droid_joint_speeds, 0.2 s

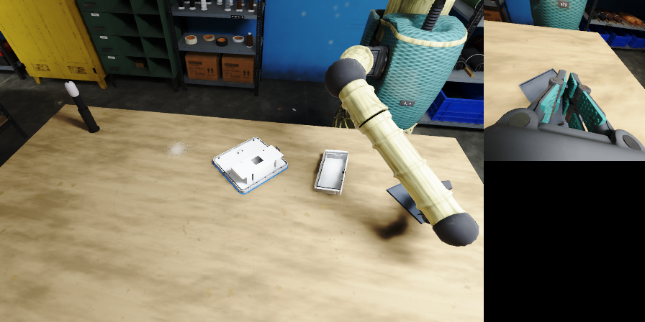R joints 112 21 50 74 -13 -106 -123, 713 -65 62, -84 20 -51, 28 96 -9, 6. Torso joints 393. Base. Camera 1299 -558 750, -67 -12 -73, -17 99 -1

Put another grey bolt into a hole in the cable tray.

[0.25, 0.10, -0.22, 0.08, -0.19, 0.15, 0.33, 1.00, 0.000, 0.000, 0.000, 0.00]
